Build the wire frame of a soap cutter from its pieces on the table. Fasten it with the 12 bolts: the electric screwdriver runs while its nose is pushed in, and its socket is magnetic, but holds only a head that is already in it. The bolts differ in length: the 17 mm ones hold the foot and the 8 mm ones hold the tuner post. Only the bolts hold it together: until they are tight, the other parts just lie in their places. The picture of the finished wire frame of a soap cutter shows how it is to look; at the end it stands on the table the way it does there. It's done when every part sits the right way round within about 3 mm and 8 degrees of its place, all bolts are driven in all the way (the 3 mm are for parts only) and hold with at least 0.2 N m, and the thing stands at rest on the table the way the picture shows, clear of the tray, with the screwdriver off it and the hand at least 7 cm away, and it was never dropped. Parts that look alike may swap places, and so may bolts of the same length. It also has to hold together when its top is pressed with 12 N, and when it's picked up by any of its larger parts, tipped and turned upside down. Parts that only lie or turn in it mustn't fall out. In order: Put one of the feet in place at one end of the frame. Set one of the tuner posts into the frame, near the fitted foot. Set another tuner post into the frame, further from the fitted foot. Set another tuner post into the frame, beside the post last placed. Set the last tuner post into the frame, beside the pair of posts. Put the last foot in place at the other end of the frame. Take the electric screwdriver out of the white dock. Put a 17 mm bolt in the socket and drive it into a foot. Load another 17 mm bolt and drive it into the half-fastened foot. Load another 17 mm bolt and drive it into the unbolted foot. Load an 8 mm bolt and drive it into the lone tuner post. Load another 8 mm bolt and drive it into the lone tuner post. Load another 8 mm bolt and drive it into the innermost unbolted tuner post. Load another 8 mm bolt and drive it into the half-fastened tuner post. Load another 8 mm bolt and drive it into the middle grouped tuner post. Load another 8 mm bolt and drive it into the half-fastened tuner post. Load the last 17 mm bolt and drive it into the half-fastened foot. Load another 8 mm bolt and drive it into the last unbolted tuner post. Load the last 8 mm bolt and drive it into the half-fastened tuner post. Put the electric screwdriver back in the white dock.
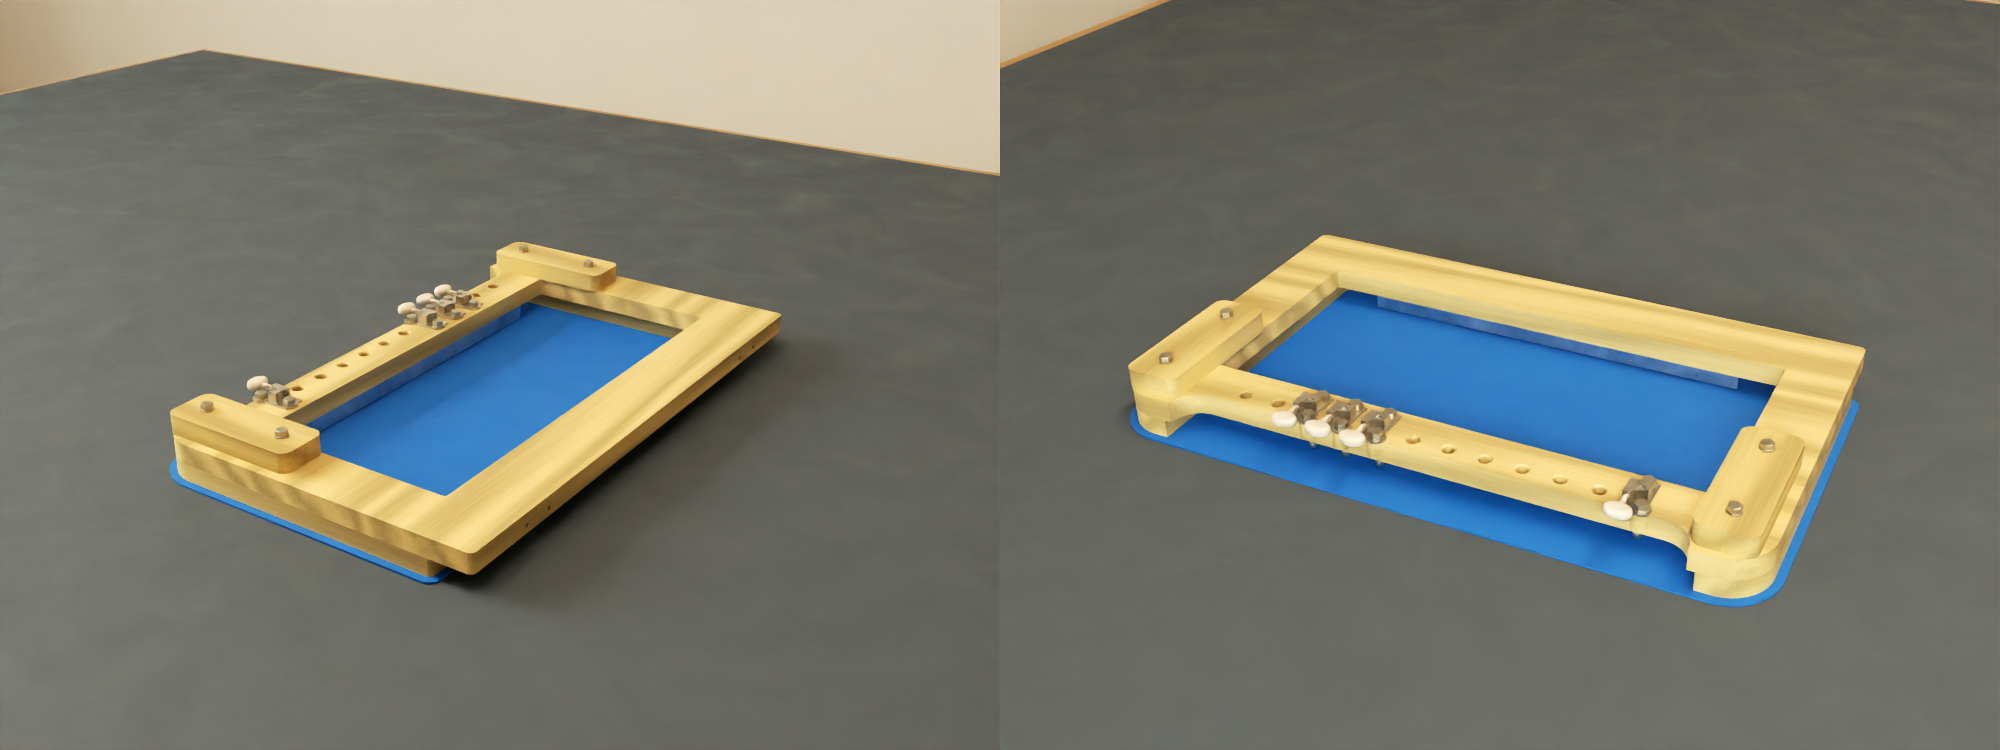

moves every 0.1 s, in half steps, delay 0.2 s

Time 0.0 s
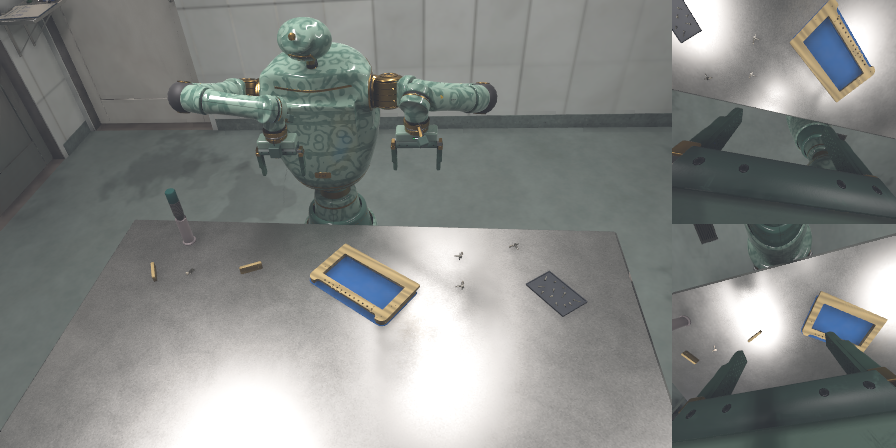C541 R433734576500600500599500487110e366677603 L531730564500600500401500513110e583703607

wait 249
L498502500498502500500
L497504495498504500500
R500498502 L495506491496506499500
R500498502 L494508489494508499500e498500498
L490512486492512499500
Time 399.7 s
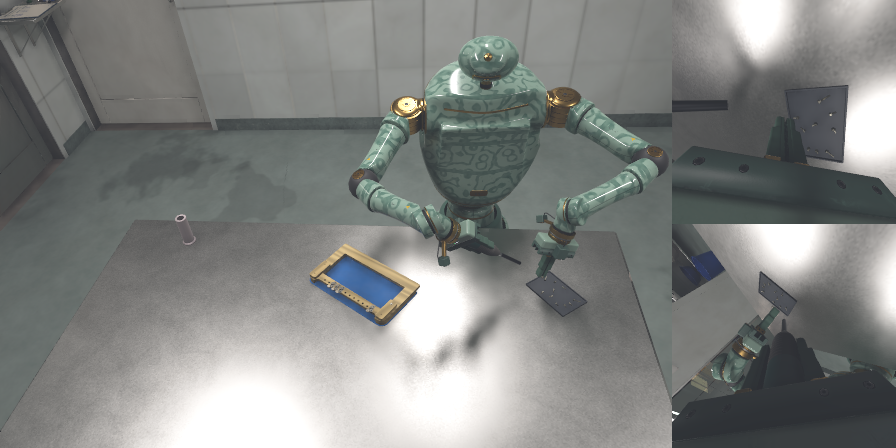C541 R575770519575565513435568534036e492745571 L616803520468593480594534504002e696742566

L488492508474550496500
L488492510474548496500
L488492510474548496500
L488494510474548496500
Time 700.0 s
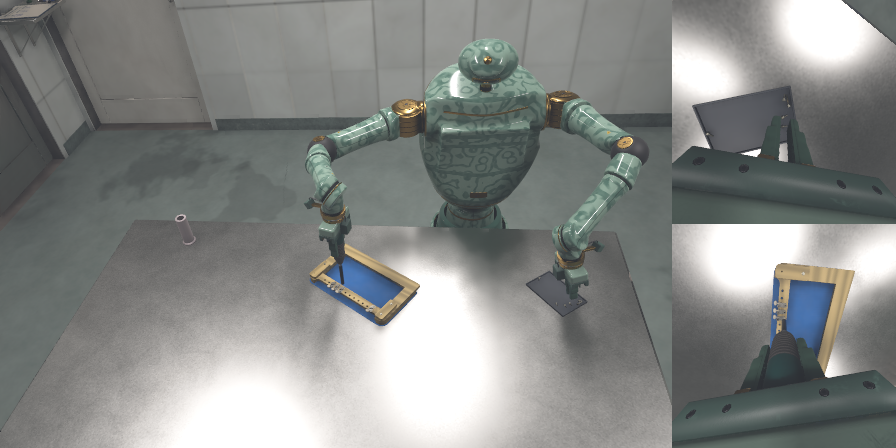C541 R470772529499600500539500592036e462732599 L635808503518598493505492400011e673723553

L509498495507544495500
L505498497505534495500
L502498498503522496500
L502498500502512498500
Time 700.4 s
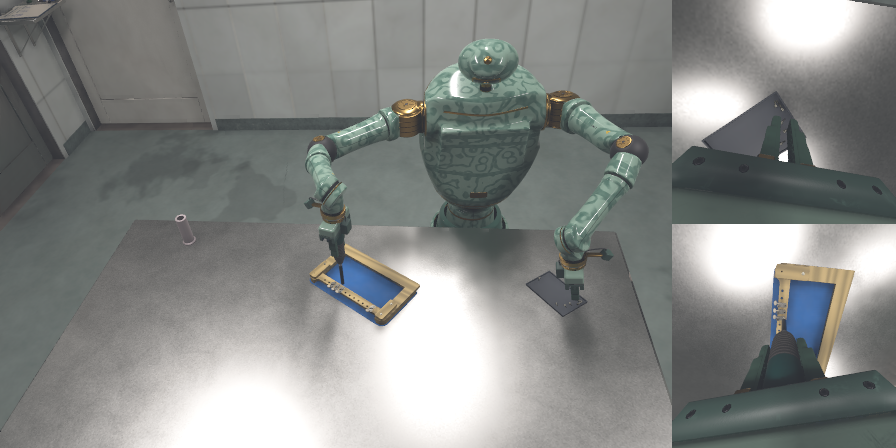C541 R470772529499600500539500592036e462732599 L637808502519598492469499405011e672722553

hold
hold
hold
hold
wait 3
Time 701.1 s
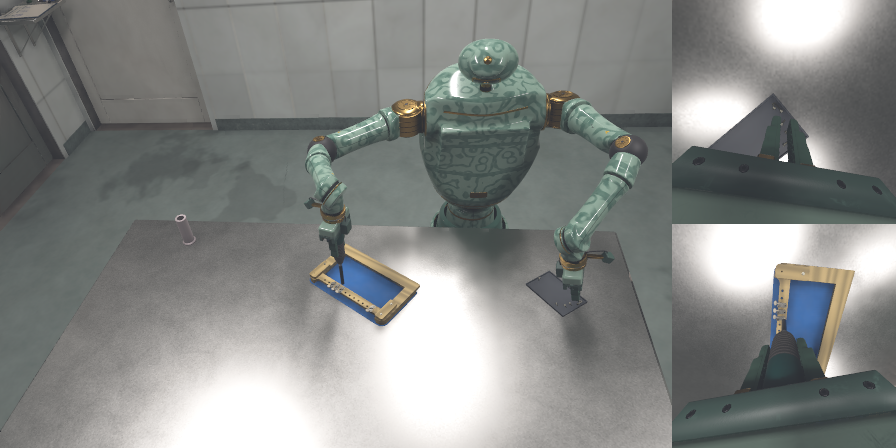C541 R470772528499600500539500592036e462732599 L637808502520598492462501408011e672722553

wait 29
L500502500498500498500
L500504500497500493500
L498510502494498487500
L498512502491498482500
L498516502491498480500e467512492
L496518501491498480500
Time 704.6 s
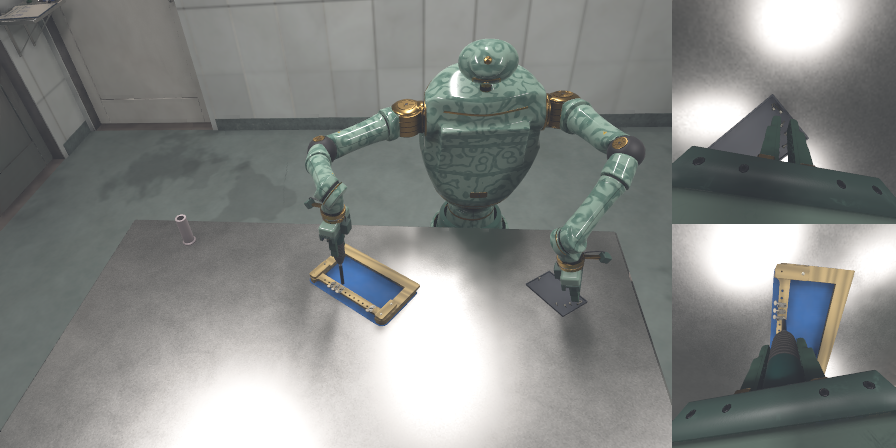C541 R470772528499600500539500592036e462732599 L637810502525596490462500407011e669722552

L497518504492498485500e473518493
L500514502496500489500
L500512502499500496500e496518497
L502510502
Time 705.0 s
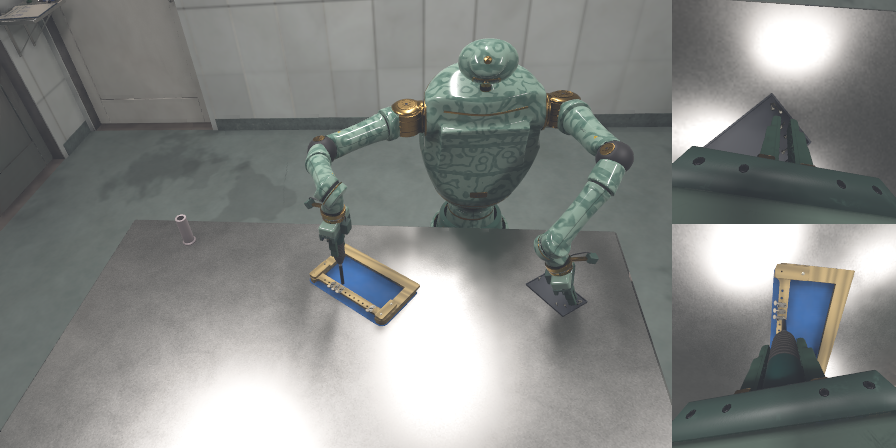C541 R470772528499600500539500592036e462732599 L636814502538591485464500407011e662725551

L502508502
L500504500
hold
L500500502
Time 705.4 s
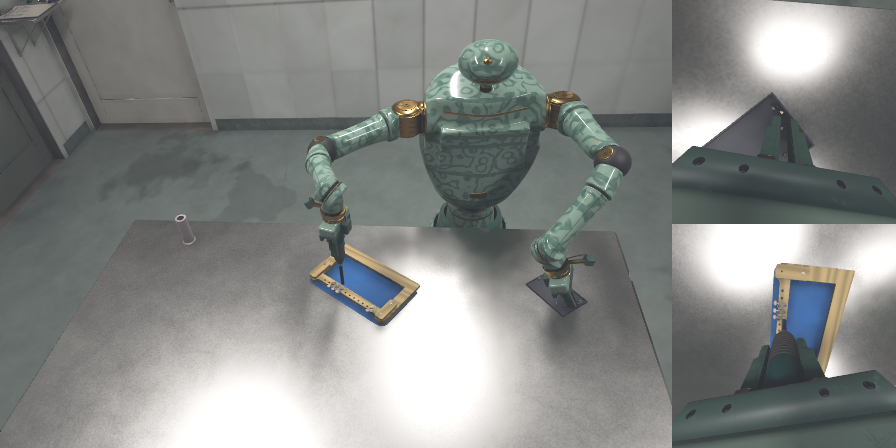C541 R470772528499600500539500592036e462732599 L636816502540590485464500407011e662728550

hold
hold
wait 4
L502498500500500500496
hold
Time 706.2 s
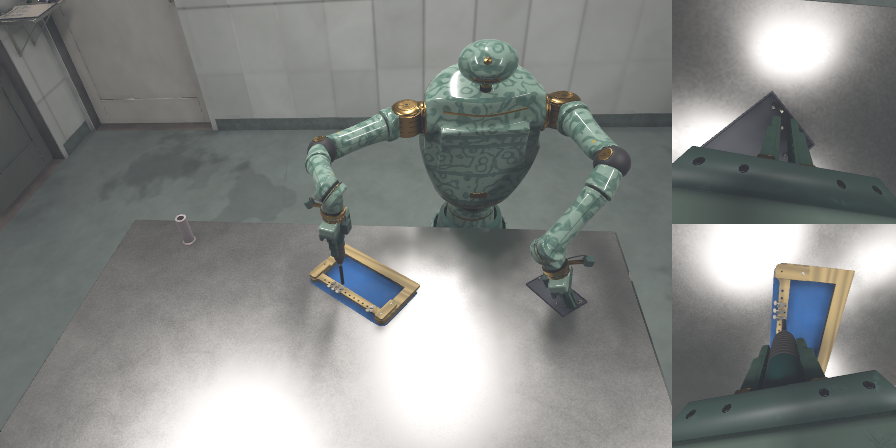C541 R470772528499600500539500592036e462732599 L636817502540590485464500407011e662728550

L500498502500500500497
L500500502
hold
L502498500500500500504
hold
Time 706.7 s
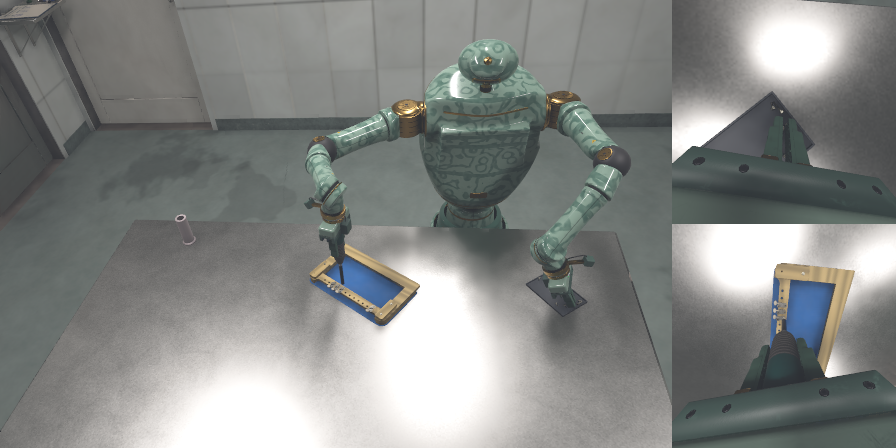C541 R470772529499600500539500592036e462732599 L636816502540590485464500407006e661728550

hold
hold
hold
L500500502
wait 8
L500496502
L500494502
L502492502
L502490502
L501488504
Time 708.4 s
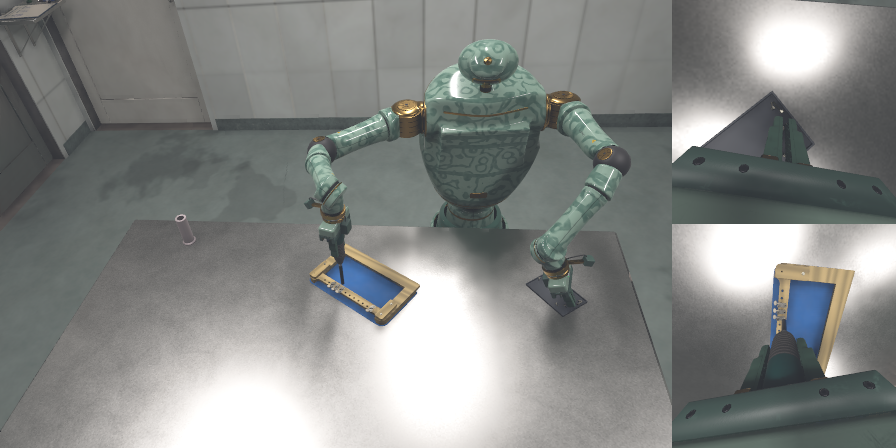C541 R470772528499600500539500592036e462732599 L636816502540590485464500407006e661728550

L500486510
L501490516
L501494520
L501498520
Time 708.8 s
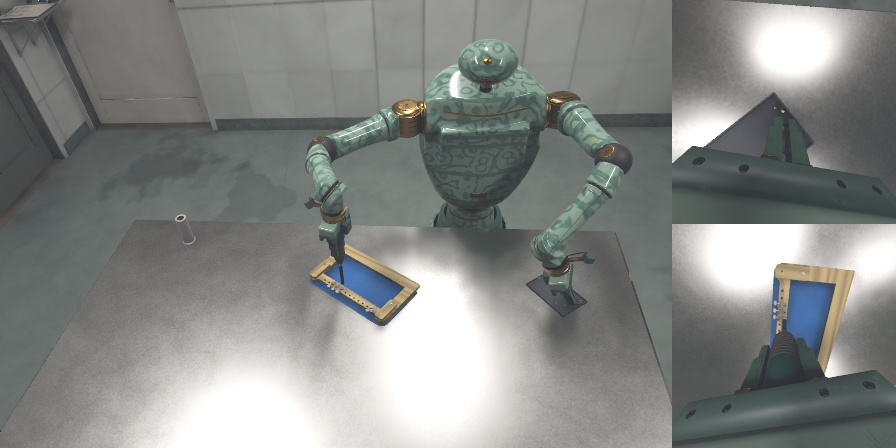C541 R470772528499600500539500592036e462732599 L636814503540590485464500407006e662726550

L499502520
L500506514
L501508508
L501510506
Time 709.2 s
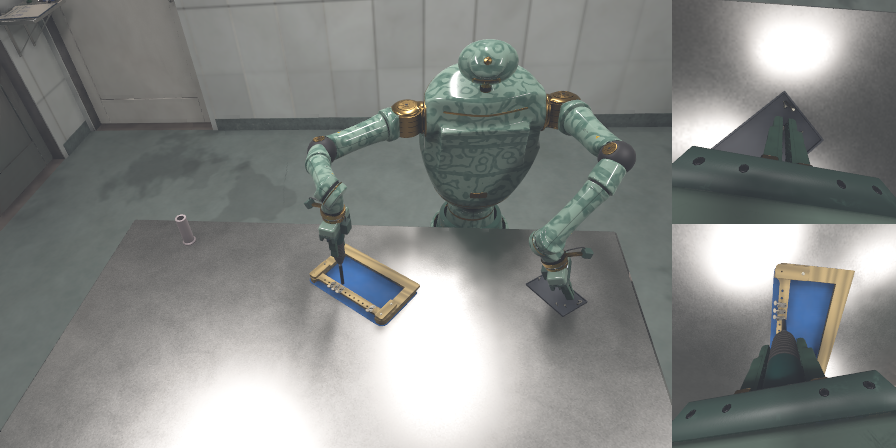C541 R470772529499600500539500592036e462732599 L636814507540590485464500407006e664725551

L501508504
L500504502
hold
hold
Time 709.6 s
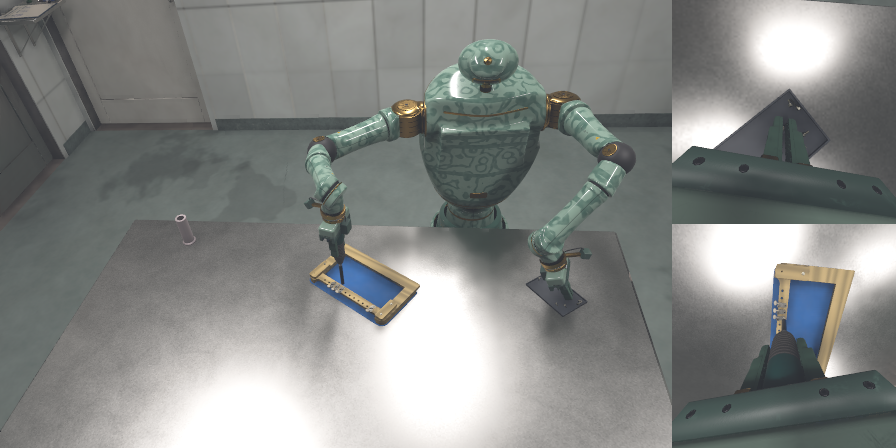C541 R470772528499600500539500592036e462732599 L636816508540590485464500407006e664726551

L502500502498500500514
L502500502498500500505
L502498500500500500494
L500498500
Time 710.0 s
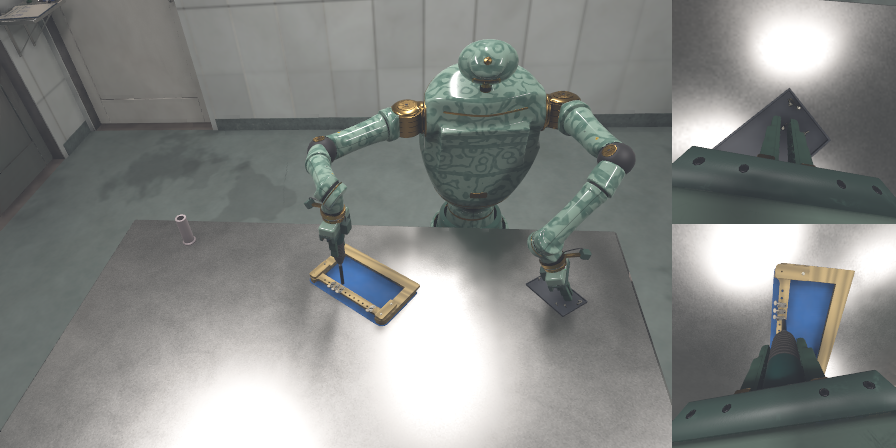C541 R470772528499600500539500592036e462732599 L636816508540590484464500407020e664726551

L500498500500500500497
hold
hold
hold
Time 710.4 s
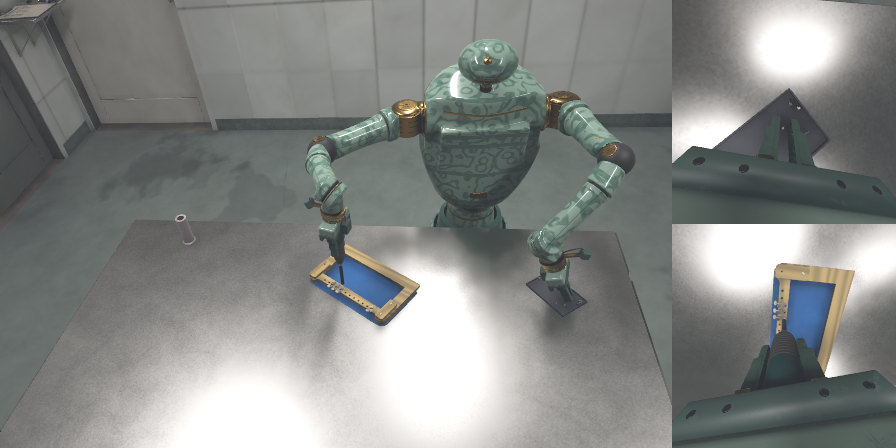C541 R470772528499600500539500592036e462732599 L636816508540590484464500407011e664726551

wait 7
L502496502
L502494502
L502490500
L500486500502502502503
L500484500505506505500
L500486498509512508494
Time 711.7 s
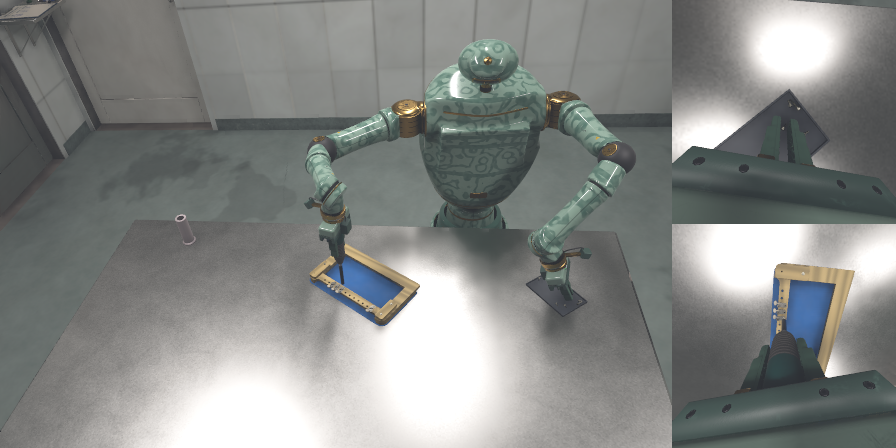C541 R470772528499600500539500592036e462732599 L636815508540590484464500407011e664726551

L502488498512518512500
L502490498513522516500
L502490498515526519500
L503490496517528519500
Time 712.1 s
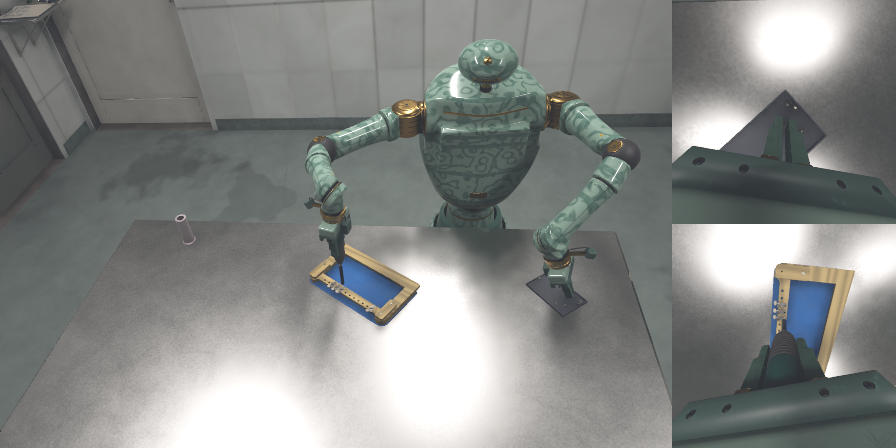C541 R470772528499600500539500592036e462732599 L636812508534593487456503410006e668724552

L505492497515528521500
L505492497513528520500
L503492496513528520500
L501492496511524518500
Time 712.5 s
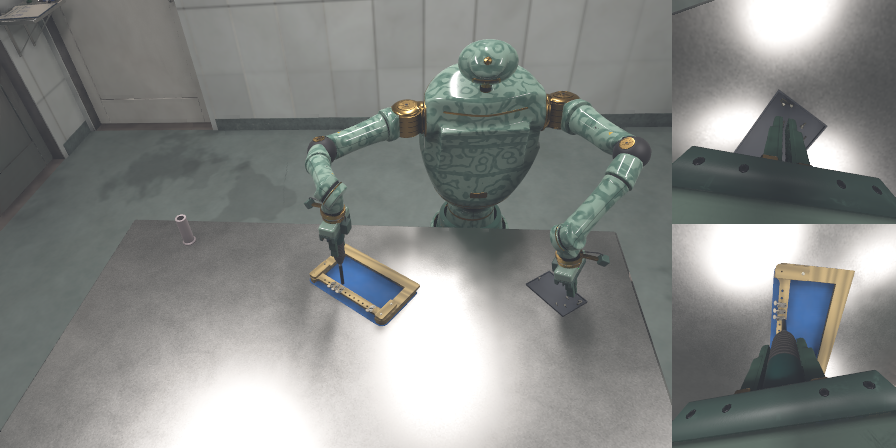C541 R470772528499600500539500592036e462732599 L636811507518598493438506422006e676724554

L502494498508518515500
L502494498504512511500
L502496500501508506500
hold
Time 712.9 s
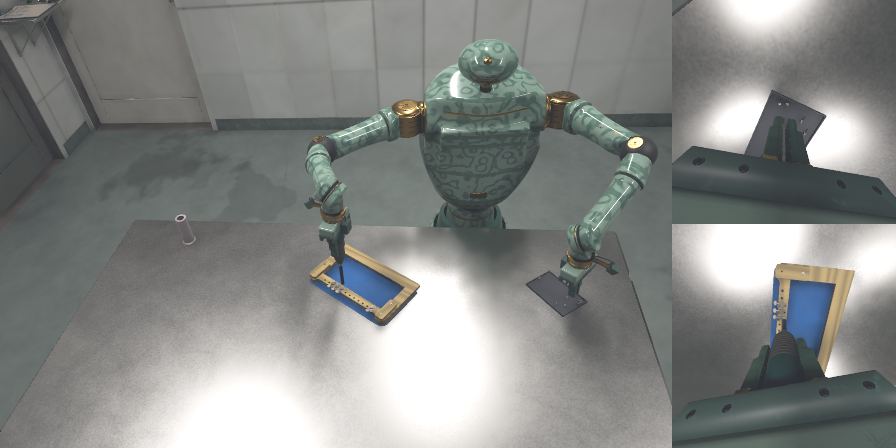C541 R470772528499600500539500592036e462732599 L637809506504600499425502434006e681726555

hold
hold
hold
hold
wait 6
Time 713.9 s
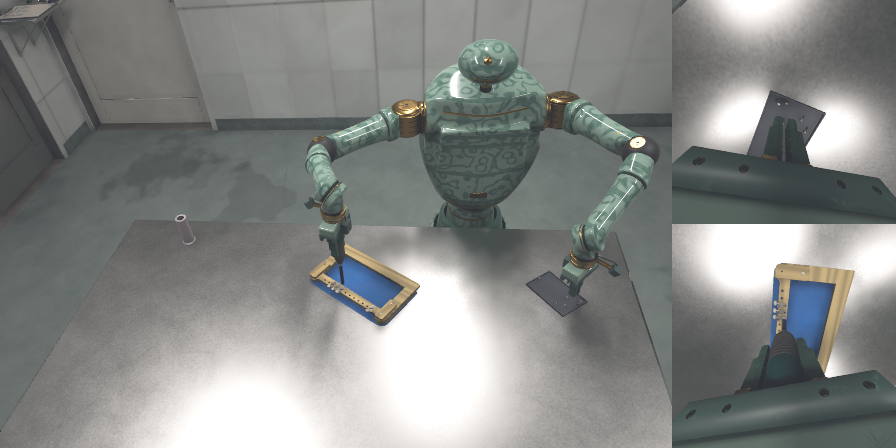C541 R470772528499600500539500592036e462732599 L637809506501600500422501437006e682726556

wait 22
L500500502
L500506502
L500514502502498500500
L500520502502496500500
L500522502500496500500
L498522502498496500500
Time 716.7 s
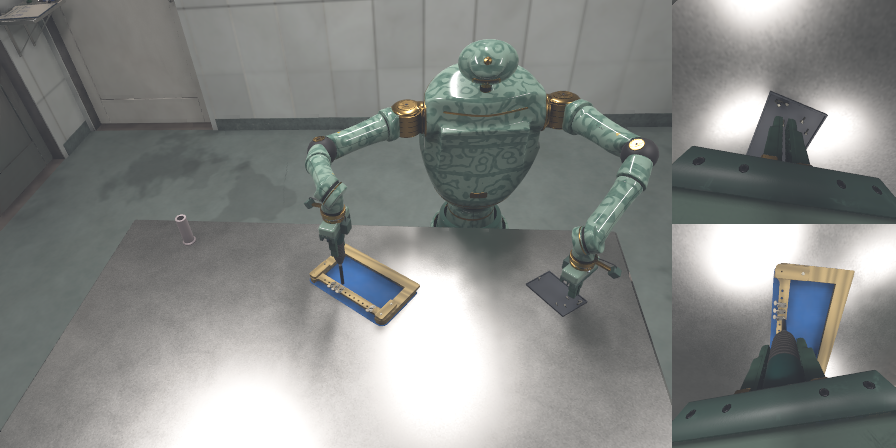C541 R470772529499600500539500592036e462732599 L637811506501600501423501436006e681727556

L498520502
L500516500500498500500
L502510500
L502506502
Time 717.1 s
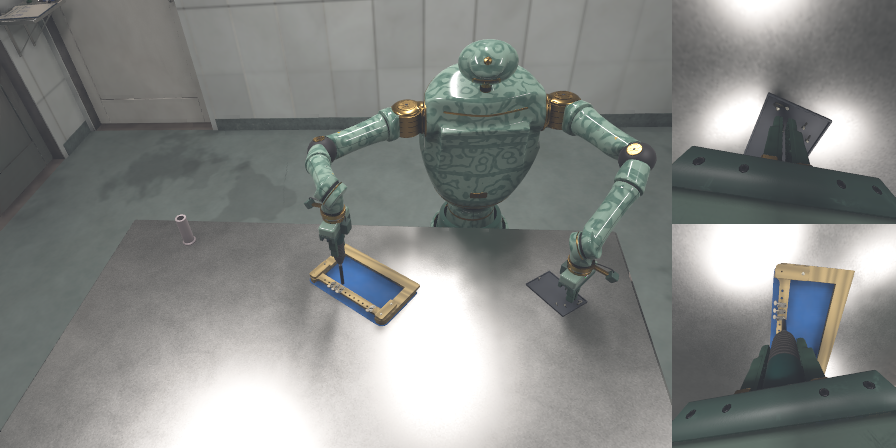C541 R470772528499600500539500592036e462732599 L636816506501600500424501434006e680730555

L502502502
hold
L500500502
hold
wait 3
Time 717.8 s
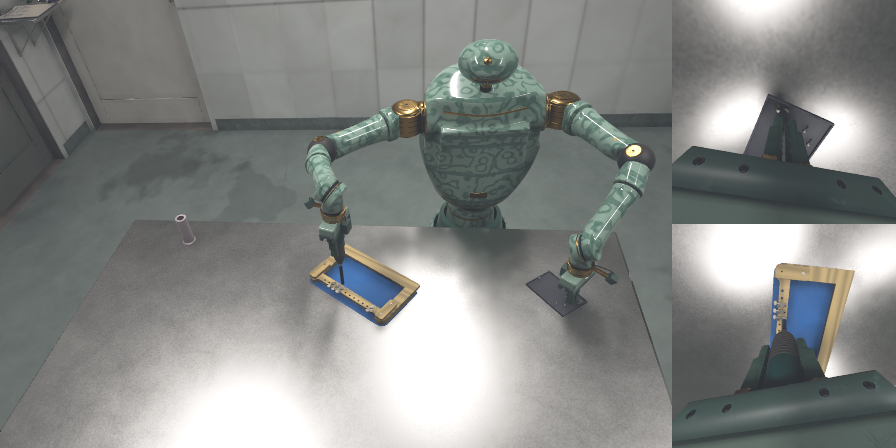C541 R470772529499600500539500592036e462732599 L637817506501600500425501434006e680731555

hold
L500500502500500500497
hold
hold
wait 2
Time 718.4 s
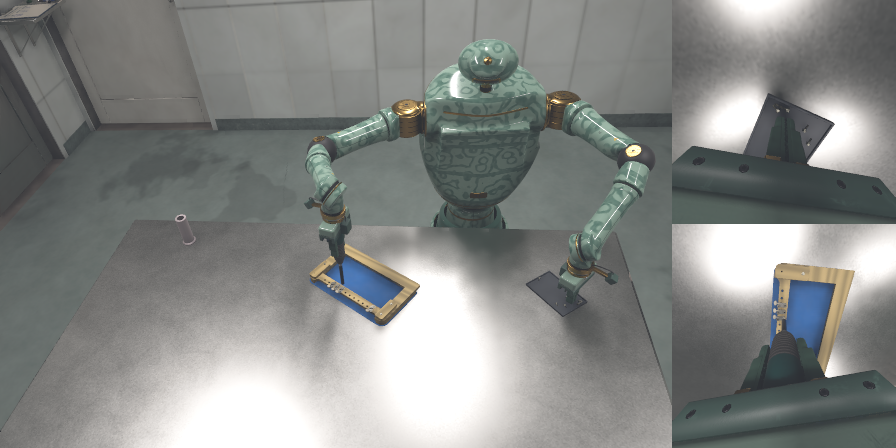C541 R470772529499600500539500592036e462732599 L636817506501600500425501434002e680731555

L502500500500500500497
hold
hold
L502500500500500500504
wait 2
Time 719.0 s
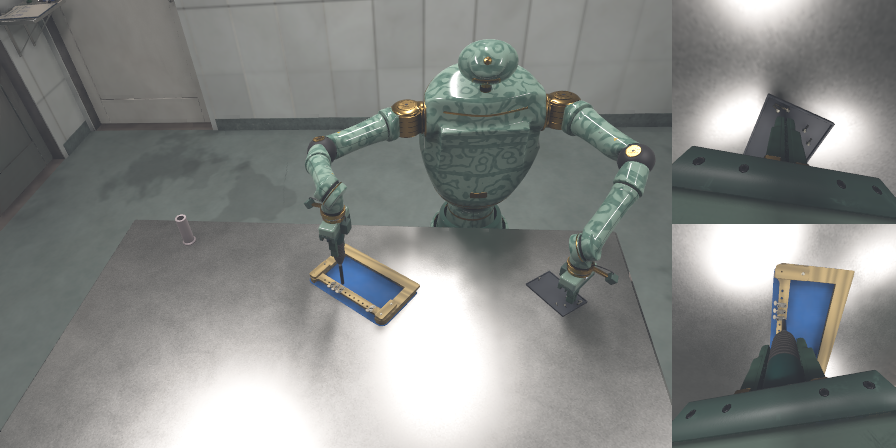C541 R470772529499600500539500592036e462732599 L637817506501600501425501434002e680731555

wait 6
R502494502 L500496502
R502488500 L500492502
R500482500 L500484502
R502478502 L497478504
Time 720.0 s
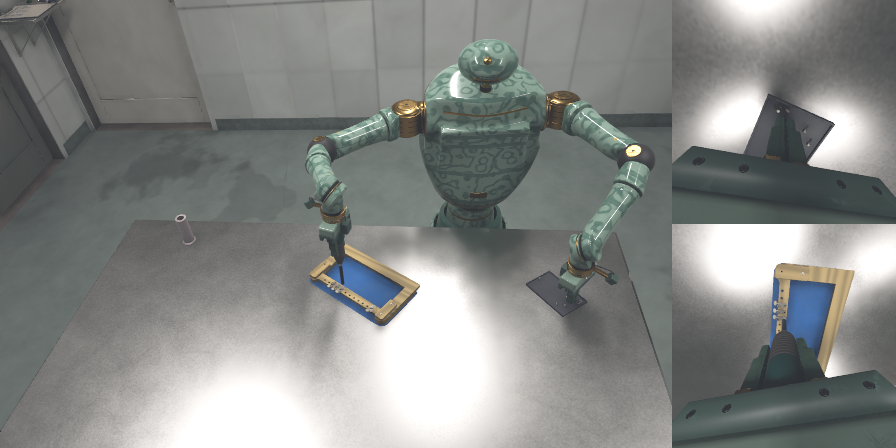C541 R470772529499600500539500592036e462732599 L637817506501600501425501434002e680731555

R507474505498500498500 L488472508502498502500
R519472509499500494500 L475468514503494507500
R538474515498502487500 L456470523507490509500
R559478520497502481500 L437474534510488512500
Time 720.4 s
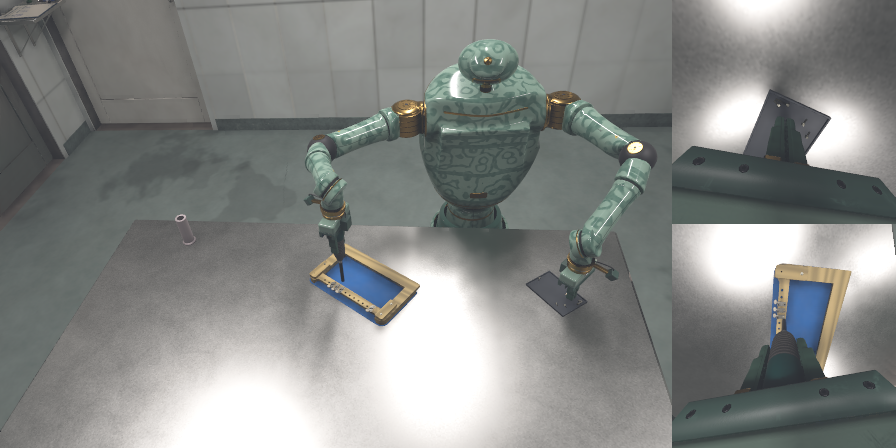C541 R471768529499600500539500592036e462730599 L636813507501600501425501434002e681729555

R578484528496502475500 L419474545511484516500
R596486533495502469500 L408476553515480519500
R607486537494504466500 L401478554517478521500
R613488538494504464500 L400480554519478521500
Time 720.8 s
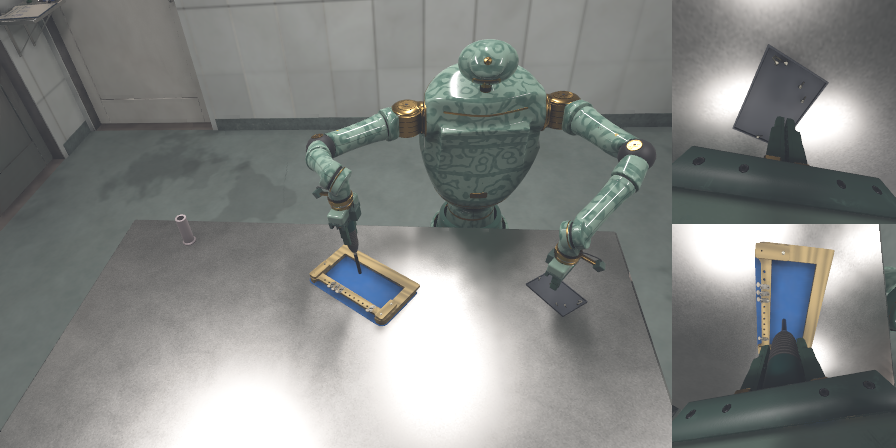C541 R483764533512599498540497592036e461731602 L622807514491599507432499427002e679727555

R611488539494504462500 L399480556519478519500
R611486541497502461500 L397478556521480518500
R609484539496502463500 L398476554521480518500
R604486534496502465500 L398476552521480518500
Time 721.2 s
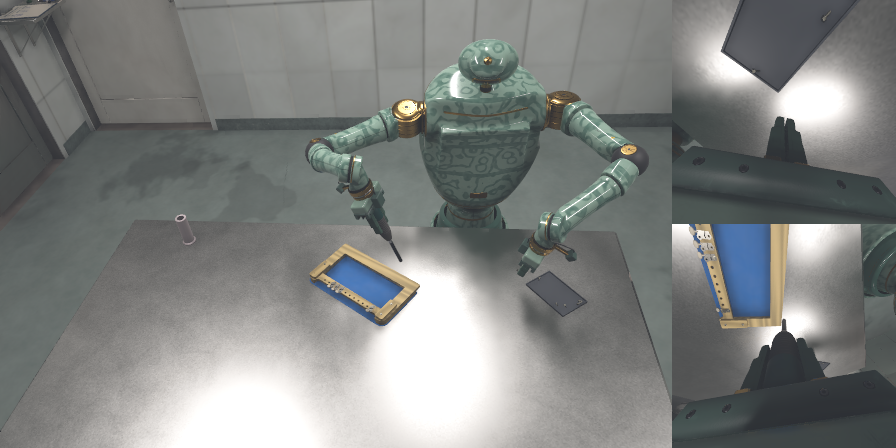C541 R506762540537593493541491591036e459738606 L601803525475595517445500416002e674731553

R593492528497502469500 L404474553521480518500
R573498523498502475500 L412476552521482518500
R554506515499502484500 L424480544518486515500
R535510508497500491500 L442484531514488511500
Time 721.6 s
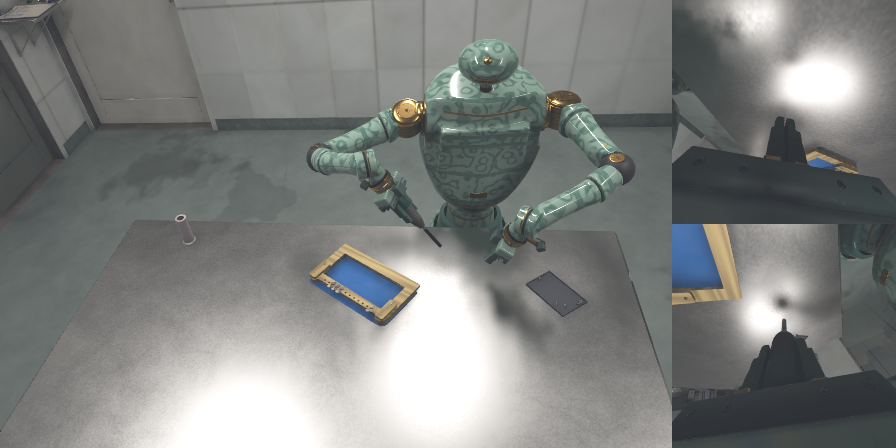C541 R528760548558581490539483590036e459745608 L579798536461588526458508410002e665735551

R520508501499500496500 L462490520509492506500
R510504500 L480494513505496505500
R504502501
hold
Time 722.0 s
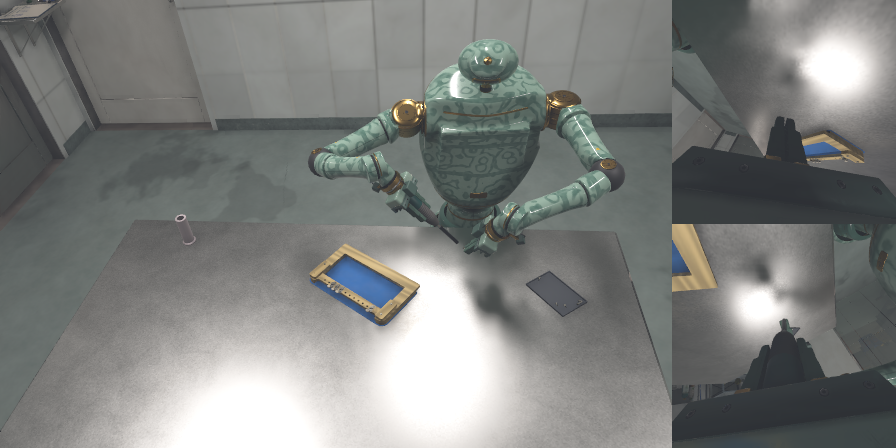C541 R537762549564576488539481590036e460749608 L566795543452582532465515408002e660739550

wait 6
L500498502
hold
hold
hold
hold
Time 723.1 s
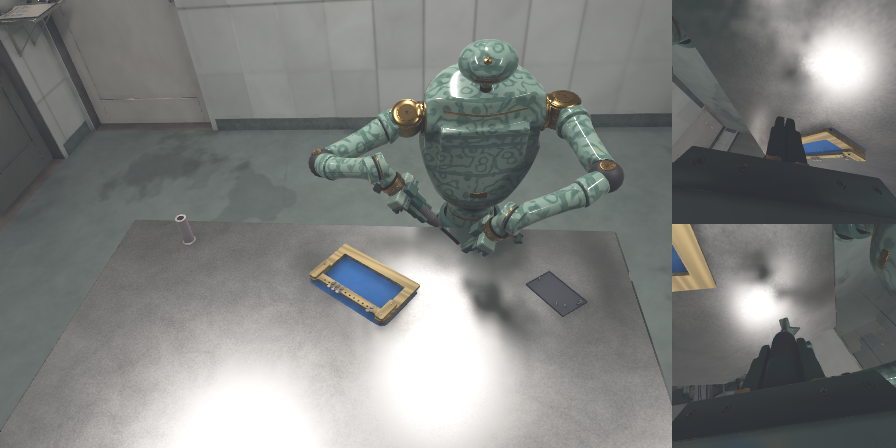C541 R537763549564576488539481590036e460749608 L565795544450581532465516408002e660740550

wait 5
R502498500
R504502499
R508504499
R508504499
R506502499
hold
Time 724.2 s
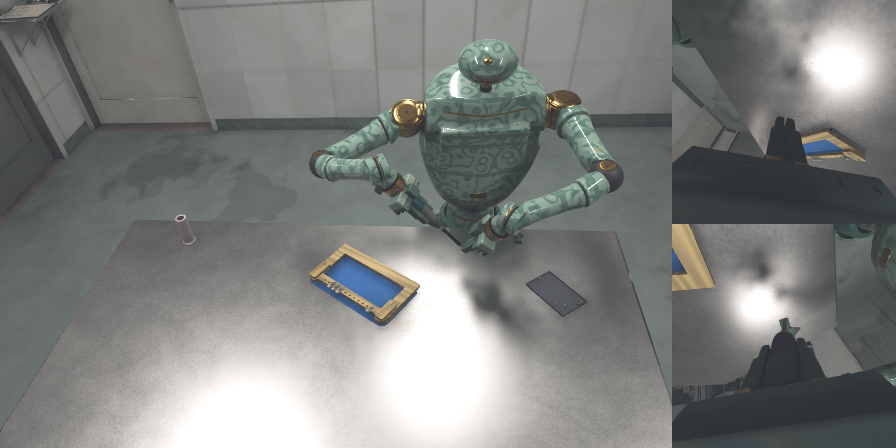C541 R538764549564576488539481590036e460750607 L565795544450581532465516408002e660740550

R502498502
R502498502
R502500500
R502500500
hold
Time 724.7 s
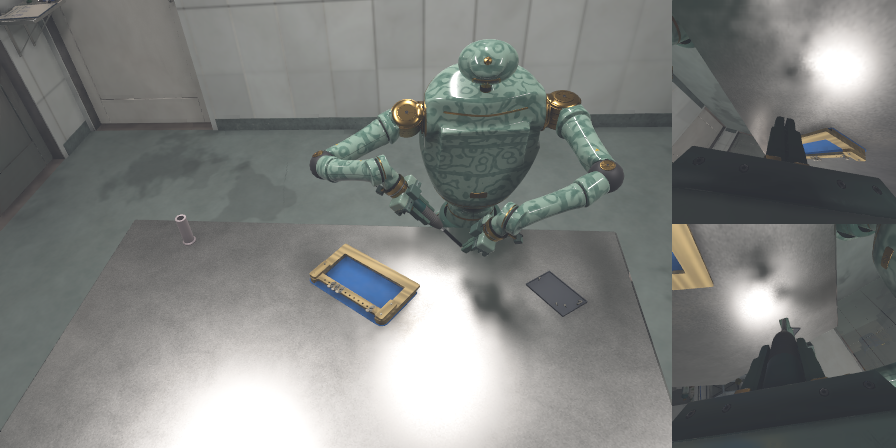C541 R539765549564576488539481590036e461750607 L565795544450581532465516408002e660740550

R502498502 L500496502
hold
R502500502
hold
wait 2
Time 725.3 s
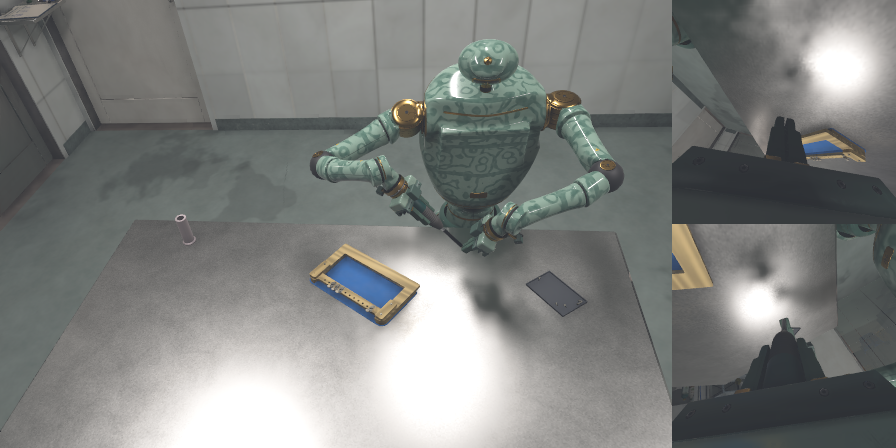C541 R539765549564576488539481590036e461750607 L565795544451581532465516408002e660740550

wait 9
R502500500498498500500
R502500500492488501500
R500500500481478503500
R500500500475472506500
R500500500475470506500
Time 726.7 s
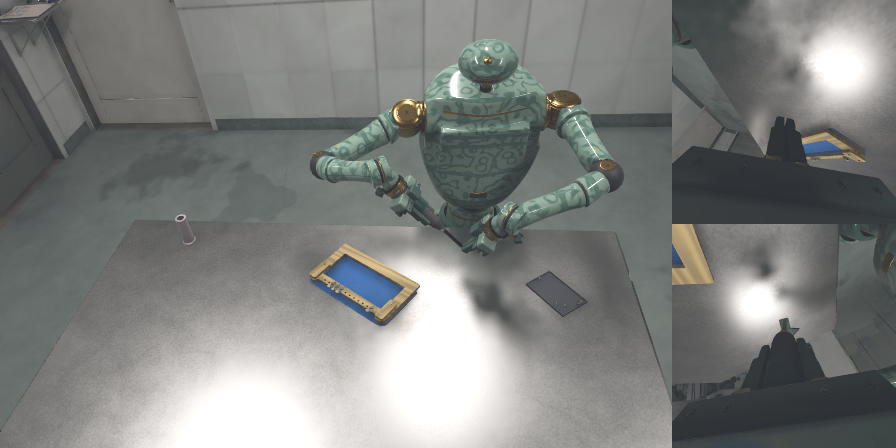C541 R539765548565575489534485593036e461750607 L565795544451581532465516408002e660740550

R502500500475470506500
R500498500475470504500
R502496500475472504500
R502498500475472504500
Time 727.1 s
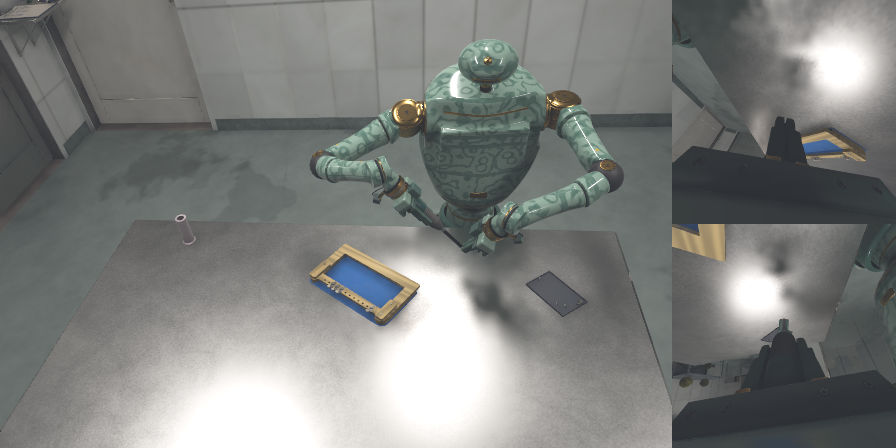C541 R539765548564576488512505599036e461750607 L565794544450581532465516408002e660740550

R504498503475472506500
R502498502475472504500
R502498502475472504500
R500500502475470504500
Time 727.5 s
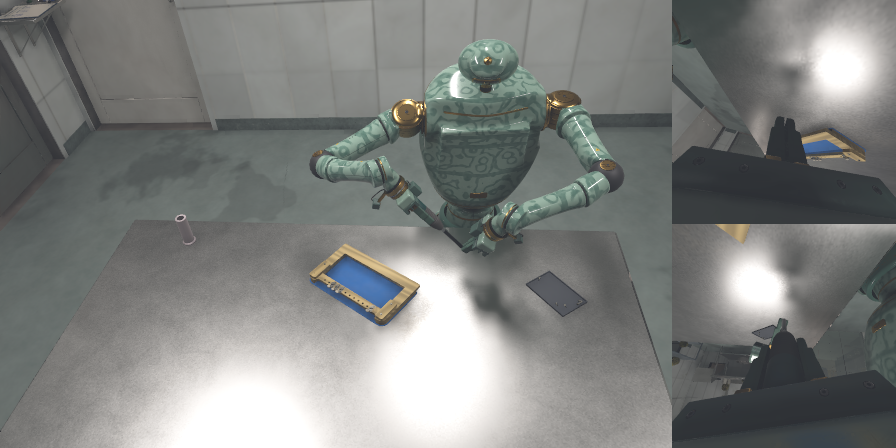C541 R539765548564576488491523597036e461750607 L565795543451581532465516408002e660740550

R500500500475470504500
R500500500475472506500
R502498500475472506500
R502498498475472506500
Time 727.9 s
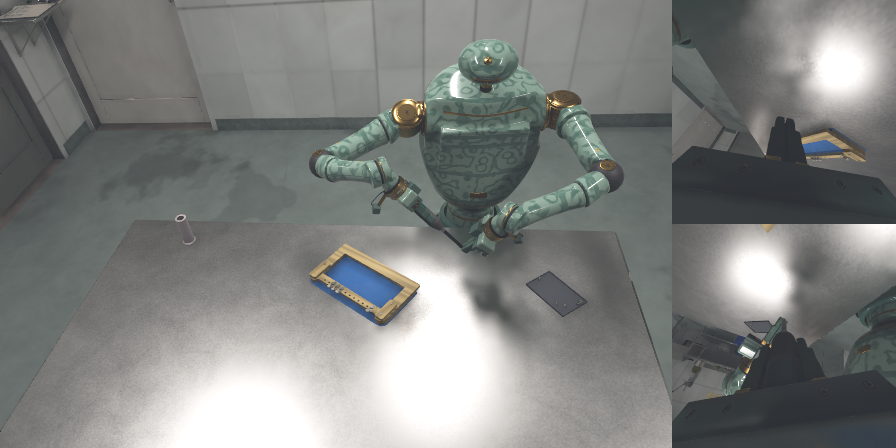C541 R539765548565575488469540586036e460749607 L565795544451581532465516408002e660740550

R504498501475472506500
R504498501475472504500
R502498502475472504500
R502498502475472504500
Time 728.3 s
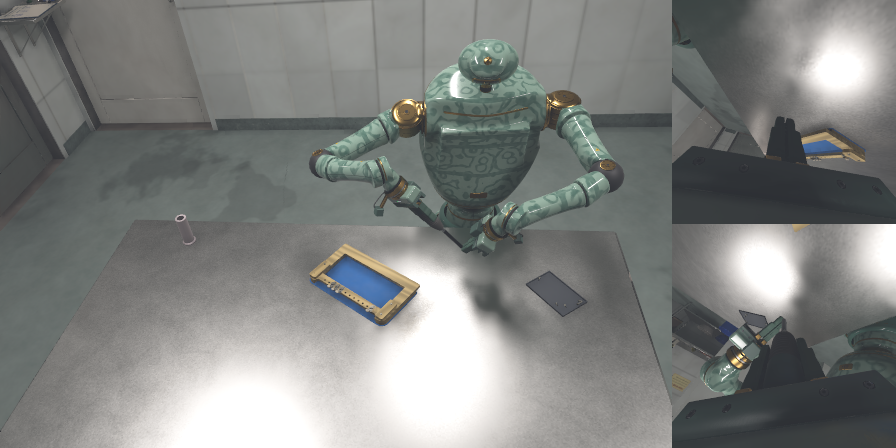C541 R540765548564576488450553569036e460749607 L565795543451581532465516408002e660740550

R502500502475472504500
R502500500475472504500
R502498500475472504500
R502498500475472504500
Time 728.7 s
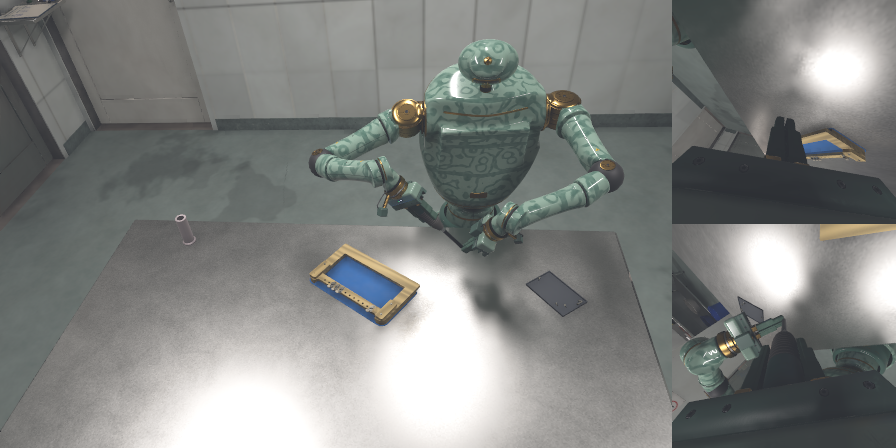C541 R540765548564575487436562545036e460748607 L565795544451581532465516408002e660740550

R502498500483482503500
hold
hold
hold
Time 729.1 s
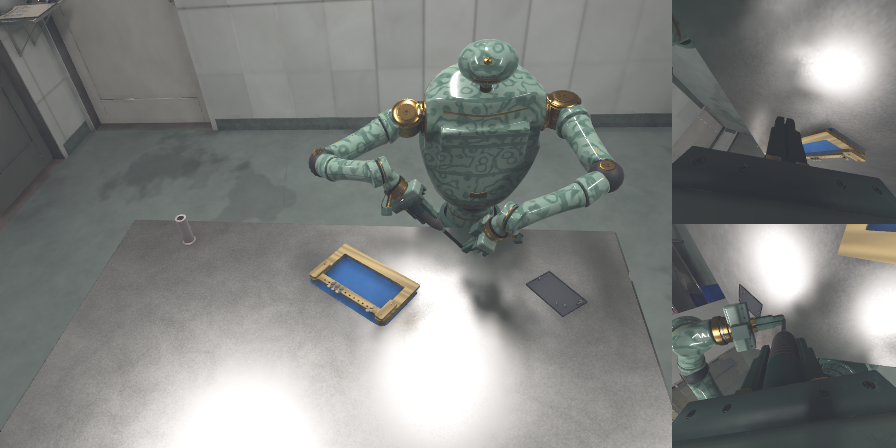C541 R540765548564575487428565525036e460748607 L565795543451581532465515408002e660740550

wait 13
L500500502500500500514
L500500502500500500513
hold
hold
hold
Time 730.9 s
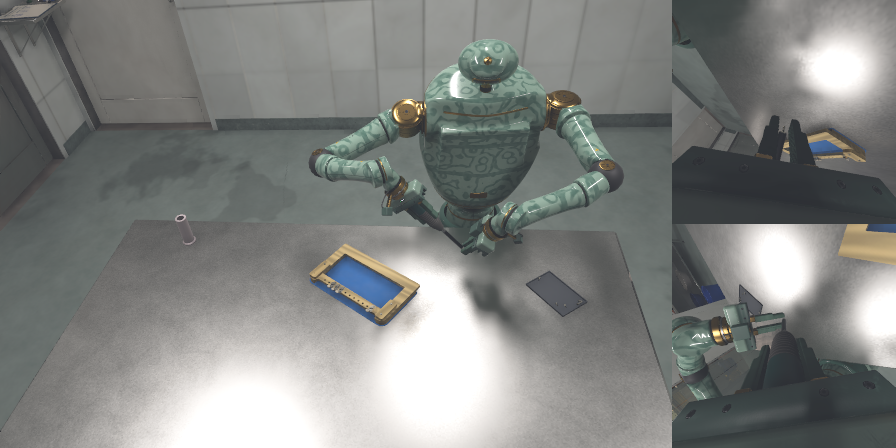C541 R540765548564575487429565525036e460748607 L565795544451581532465516408015e660740550

R498496502 L502498500
R495494503 L502496500
R493488503 L504494499
R489484502 L511492496498502500496
R480484501500500502500 L522494488494506499500
R468484497501500506500 L536500480490510496500
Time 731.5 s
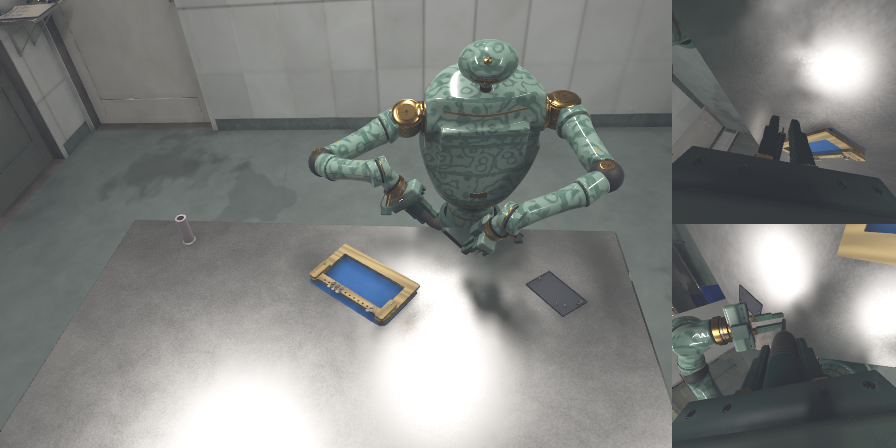C541 R539765548564575487429565525036e460748608 L565794543451581532465516408015e660739550

R451488492502500511500 L550506468485516495500
R434494483503500517500 L562512458479522494500
R417502476504500523500 L573518452475526492500
R403508471505500529500 L582522447473530489500
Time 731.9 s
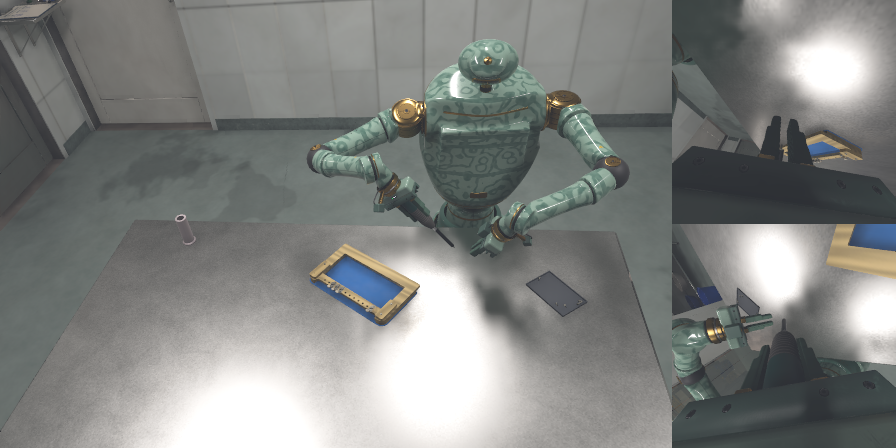C541 R532762547561578488426562526036e459745609 L573794539455584530459510410011e664737551

R396510468505500531500 L584524445474532487500
R393508463504500533500 L584522445476534486500
R393506461506500534500 L582518447476534486500
R393506461506502534500 L582518449476534486500
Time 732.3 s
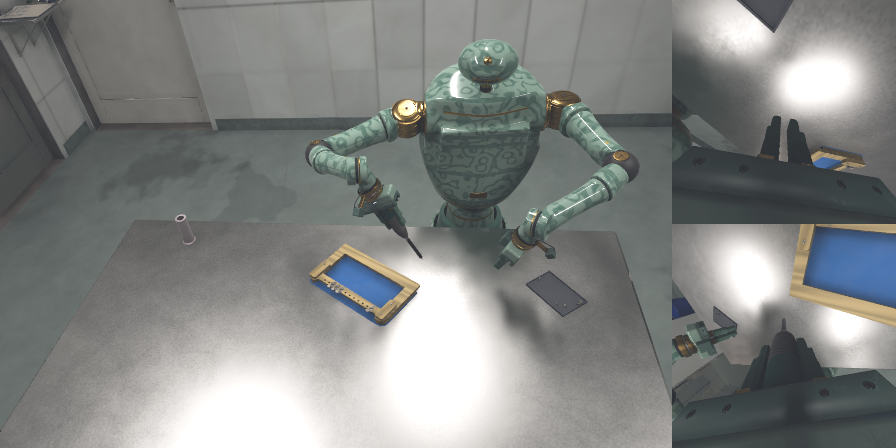C541 R512764541544589491415545527035e458740607 L590799528466592522440497420011e669733552

R395508464504502533500 L584518447478534484500
R396508466504500533500 L584518445481534483500
R406508470505500529500 L583516443481534483500
R420508472504500527500 L580518445483534483500
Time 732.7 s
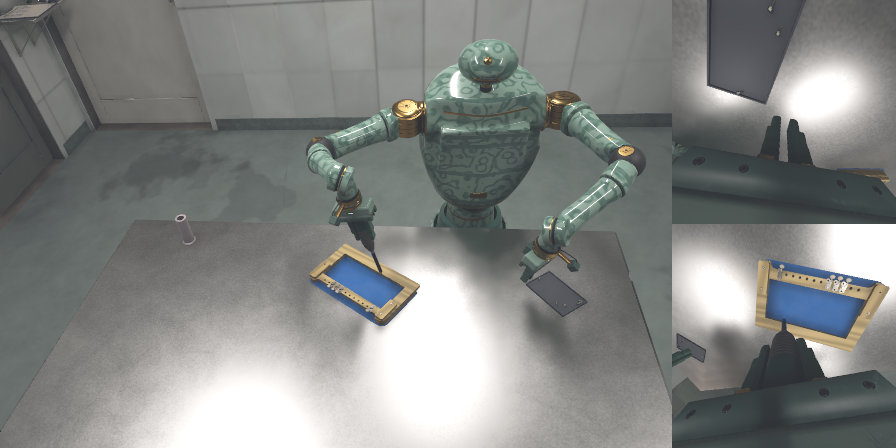C541 R489766532521598495407521529035e460734602 L608803516481597513421493439011e673730553

R441512480503500521500 L573516452487532484500
R460514487502500513500 L562514460488526486500
R479514494 L544510471491518490500
R492512499 L527506482495512493500
